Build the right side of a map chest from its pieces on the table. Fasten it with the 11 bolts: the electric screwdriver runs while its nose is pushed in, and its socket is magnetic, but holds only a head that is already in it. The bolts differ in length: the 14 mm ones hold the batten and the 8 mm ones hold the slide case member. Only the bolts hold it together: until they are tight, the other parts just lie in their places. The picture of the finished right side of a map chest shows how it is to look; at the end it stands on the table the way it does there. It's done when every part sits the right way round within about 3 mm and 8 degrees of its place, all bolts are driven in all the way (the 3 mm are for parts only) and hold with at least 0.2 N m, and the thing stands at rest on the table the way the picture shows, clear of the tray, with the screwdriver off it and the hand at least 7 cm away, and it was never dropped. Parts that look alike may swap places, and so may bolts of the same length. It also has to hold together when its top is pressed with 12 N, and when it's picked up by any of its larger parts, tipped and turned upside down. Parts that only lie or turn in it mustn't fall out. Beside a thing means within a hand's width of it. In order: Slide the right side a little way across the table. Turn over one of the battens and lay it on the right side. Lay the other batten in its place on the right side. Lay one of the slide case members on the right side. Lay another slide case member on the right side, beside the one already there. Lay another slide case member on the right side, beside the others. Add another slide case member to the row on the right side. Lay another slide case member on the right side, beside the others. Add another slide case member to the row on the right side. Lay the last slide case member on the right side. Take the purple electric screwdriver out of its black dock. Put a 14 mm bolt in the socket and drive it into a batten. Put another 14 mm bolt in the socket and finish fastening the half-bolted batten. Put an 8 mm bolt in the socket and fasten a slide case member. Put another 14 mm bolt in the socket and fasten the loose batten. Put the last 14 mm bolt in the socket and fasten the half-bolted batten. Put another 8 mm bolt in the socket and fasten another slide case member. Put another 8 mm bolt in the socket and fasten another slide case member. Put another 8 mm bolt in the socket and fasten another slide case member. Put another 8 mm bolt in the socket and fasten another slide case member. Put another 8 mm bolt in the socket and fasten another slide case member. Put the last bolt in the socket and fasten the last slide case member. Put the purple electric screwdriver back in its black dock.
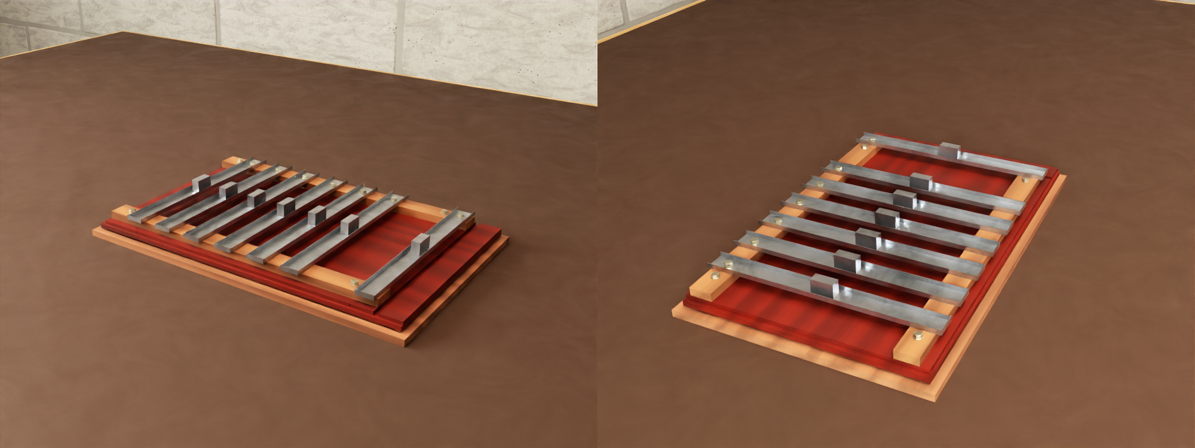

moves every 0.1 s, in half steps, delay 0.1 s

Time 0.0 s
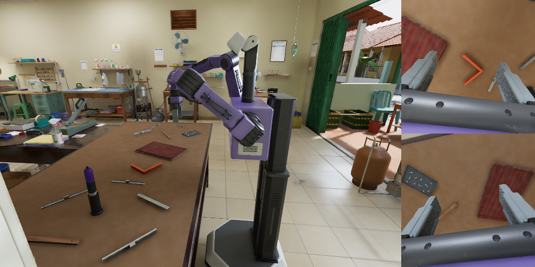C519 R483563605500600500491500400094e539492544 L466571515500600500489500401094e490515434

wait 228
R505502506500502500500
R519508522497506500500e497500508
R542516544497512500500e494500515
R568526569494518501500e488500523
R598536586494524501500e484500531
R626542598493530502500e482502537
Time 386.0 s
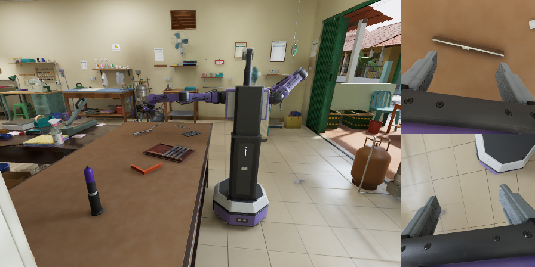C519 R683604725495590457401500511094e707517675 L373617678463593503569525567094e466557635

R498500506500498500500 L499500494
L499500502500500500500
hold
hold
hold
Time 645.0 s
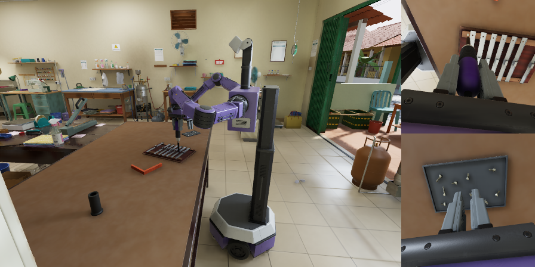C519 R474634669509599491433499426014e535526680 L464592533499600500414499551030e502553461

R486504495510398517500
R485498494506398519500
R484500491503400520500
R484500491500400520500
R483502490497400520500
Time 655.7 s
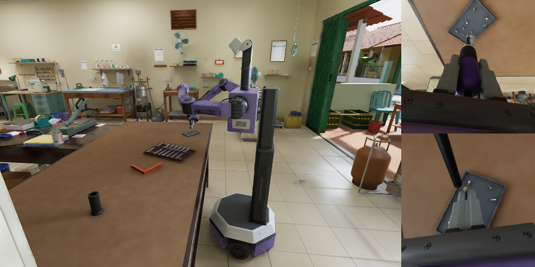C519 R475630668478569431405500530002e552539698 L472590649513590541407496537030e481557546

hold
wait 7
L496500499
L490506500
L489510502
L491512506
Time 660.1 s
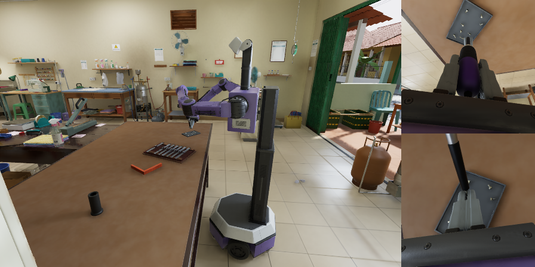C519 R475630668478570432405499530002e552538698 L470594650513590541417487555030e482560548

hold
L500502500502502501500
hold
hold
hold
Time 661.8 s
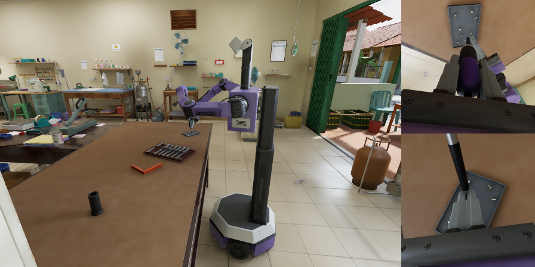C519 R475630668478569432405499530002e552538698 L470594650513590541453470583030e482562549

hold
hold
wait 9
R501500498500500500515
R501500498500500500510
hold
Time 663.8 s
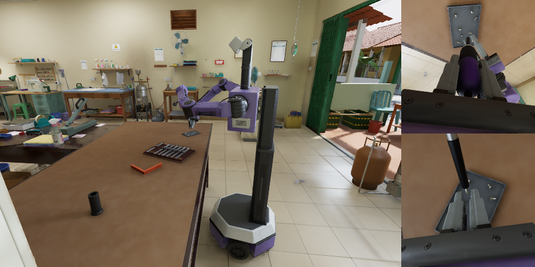C519 R476631669478569431405500530012e552538698 L470593649513590541453470583030e482562548

R506510515534500488500 L477468458497496500500
R507510510548498483505 L464472438493492502500e483488457
R507504508557500481500 L447482417490486503500
R505502506556500482500 L435492401488484503500
R504498505542500487497 L426502392485482504500e480492427
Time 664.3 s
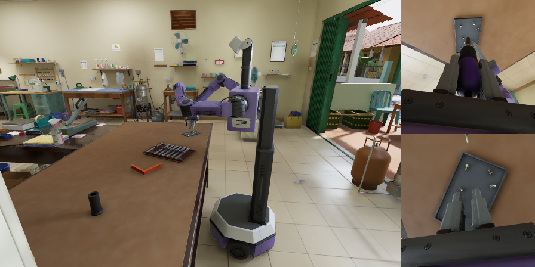C519 R477633671486587453405501530017e546529691 L463588638510592538449472581030e479559541

R502498504526500492500 L423504389485480504500
R502498504 L423502389485480504500
L423502389483480502500e489490434
L423502386483480502500
L422506384482480501500
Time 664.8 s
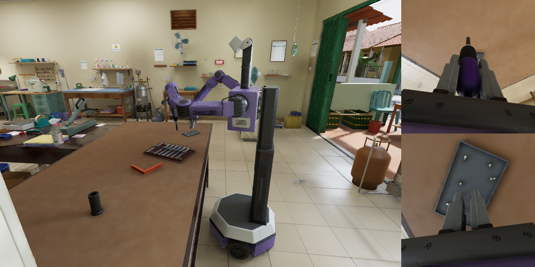C519 R477633672490594467405501530014e540521682 L448589615503596528438480576030e476557526

L421504385483478502500e498490446
L420504387483478500500
L422504388483478500500
L422504388483478500500e501490466
L423506386483478500500
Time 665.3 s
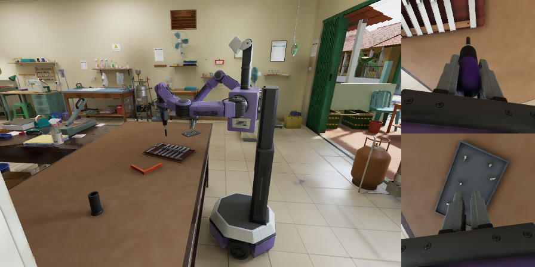C519 R477633672490594467405501530014e541521682 L431590591500599516427489568030e475555515

L424508388484478498500
L428512390484480498500e502496484
Re502502501 L432512398486480499500
L443518417487484500500e500506497
L457522437490488500500
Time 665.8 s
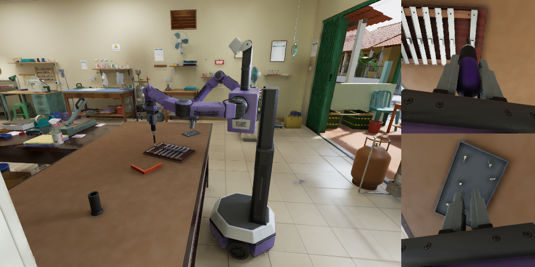C519 R477633672490594467405501530014e541522682 L416593568500600504418497557030e476553510

L477530460
L490528480497496500500
L498520493
L503510500
hold
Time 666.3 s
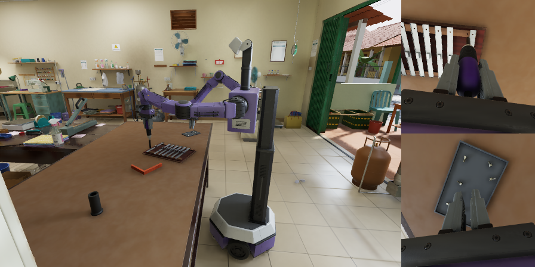C519 R477633672490594467405501530014e541521682 L411598561499600501415499553030e476555509

hold
hold
hold
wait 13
L498498493
L495498486
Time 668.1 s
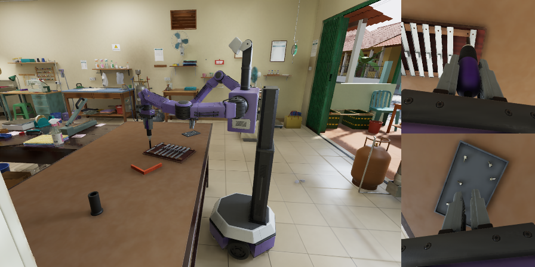C519 R477633672490594467405501530014e541521682 L411598562499600501415499553030e476555509

L495500486
hold
L500502497
L500504500
L502506501
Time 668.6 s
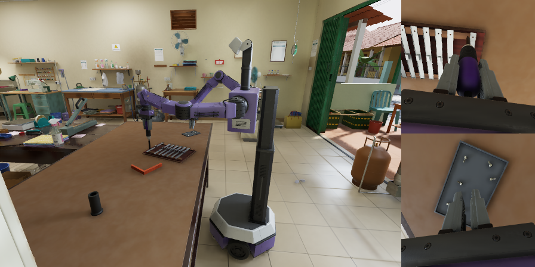C519 R477633672490594467405501530014e541521682 L411599560499600501415499553030e476555508

L502506501
L502504501
L500504500
hold
hold
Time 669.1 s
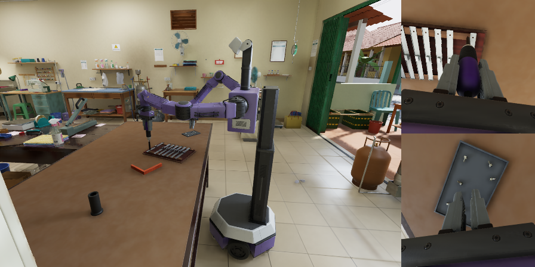C519 R477633672490594467405501530014e541521682 L411600560499600501415499553030e476556508

hold
hold
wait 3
L501498498
L501492498
L500490497
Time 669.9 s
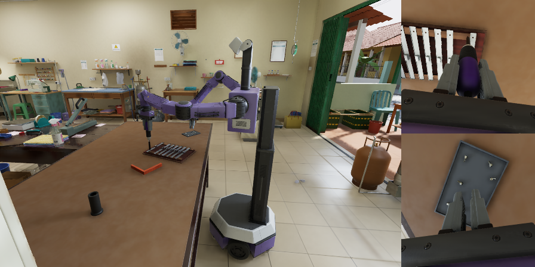C519 R477633672490594467405501530014e541521682 L411600560499600501415499553030e476556508

hold
L501494498
L503498500
L503502500
L503504500
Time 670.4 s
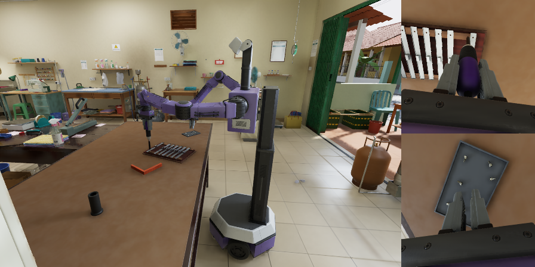C519 R477633672490594467405501530014e541521682 L411599560499600501415499553030e476556508

L503504500
L502504501
L500502500
hold
hold
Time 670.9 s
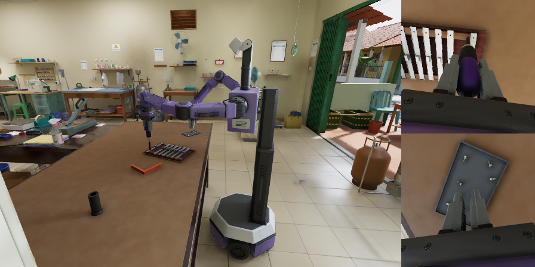C519 R477633672490594467405501530014e541521682 L411600560499600501415499553030e476556507

hold
L503498500
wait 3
L500498500
L500502500
L501506498
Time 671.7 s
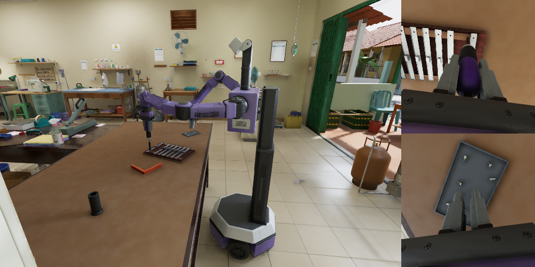C519 R477633672490594467405501530014e541521682 L411601559499600501415499553030e476556507

L501506498
L501504498
L500504500
L502506501
L503508500
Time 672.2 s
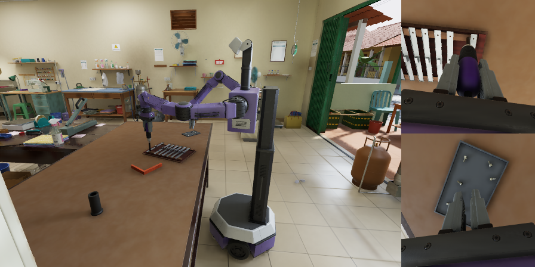C519 R477633672490594467405501530014e541521682 L411602559499600501415499553030e476557507

L502512501
L500512500
L498510499500500497500
hold
hold
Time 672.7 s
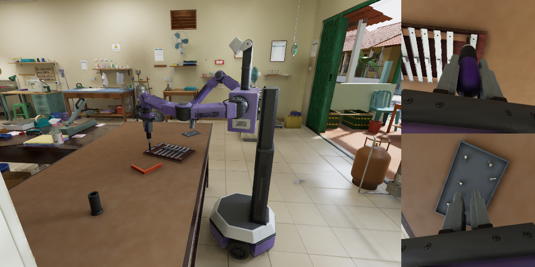C519 R477633672490594467405500530014e541521682 L411603559499600501415498553030e476557507

hold
hold
hold
hold
hold
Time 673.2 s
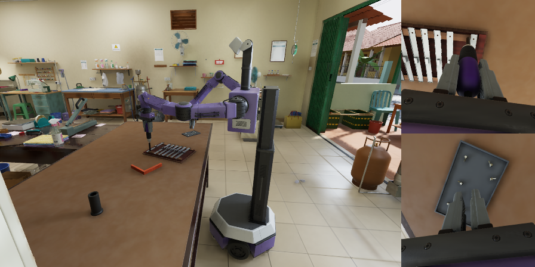C519 R477633672490594467405500530014e541521682 L411603559499600501415499553030e476557507

L500506500
hold
hold
hold
L500508500
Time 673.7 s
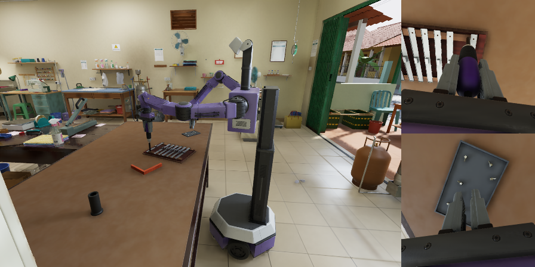C519 R477633672490594467405500530014e541521682 L411603559499600501415499553030e476557507

L500510500
hold
L500510500
hold
hold
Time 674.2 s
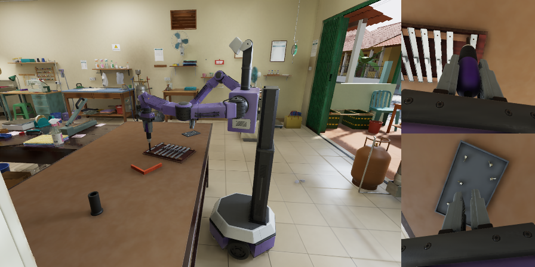C519 R478633672490594467405500530014e541521682 L411603559499600501415499553030e476557507

hold
hold
L501508498
hold
L500510497
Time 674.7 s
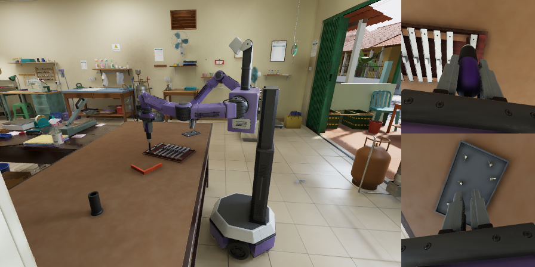C519 R477633672490594467405500530014e541521682 L411603559499600501415499553030e476557507

L498510499
hold
hold
L500508500
hold
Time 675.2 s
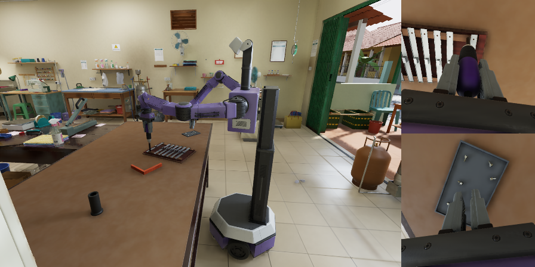C519 R478633672490594467405500530014e541521682 L411603559499600501415499553030e476557507

hold
hold
hold
hold
hold
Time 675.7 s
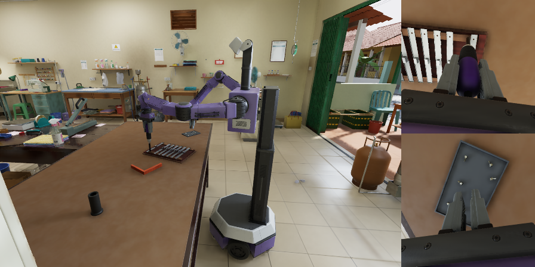C519 R477633672490594467405500530014e541521682 L411604559499600501415499553030e476557507

hold
hold
L501508498
hold
L500510500
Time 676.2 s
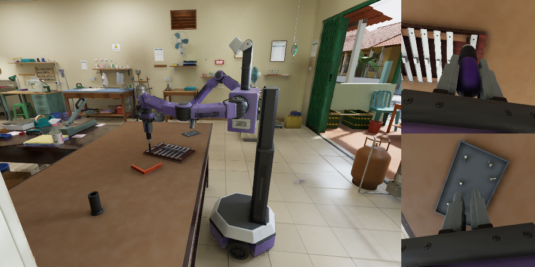C519 R477633672490594467405500530014e541521682 L411604559499600501415499553030e476557507

hold
hold
hold
L501508498
hold
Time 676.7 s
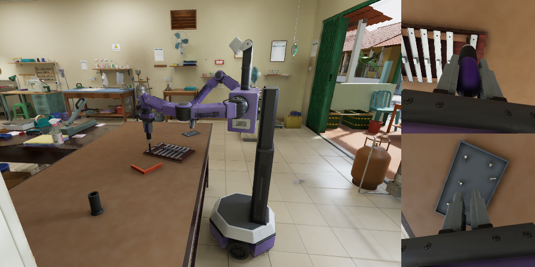C519 R477633672490594467405500530014e541521682 L411604560499600501415499553030e476557507

hold
L500510500
hold
hold
hold
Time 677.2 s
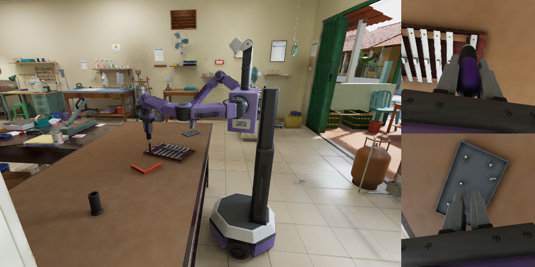C519 R478633672490594467405500530014e541521682 L411604560499600501415499553030e476557507

hold
hold
hold
hold
hold
